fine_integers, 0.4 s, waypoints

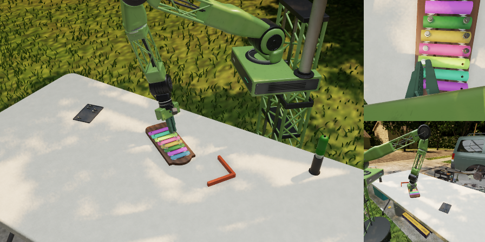R 528 173 26, -19 30 -93, 82 58 2, 8. Base. Camera 732 1566 1123, -14 -80 -59, -99 17 1
52779,17297,2636,-12914,-25025,-2646,792,0,0,0

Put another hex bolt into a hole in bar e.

52748,17293,2253,-12906,-25027,-2652,0,0,0,0
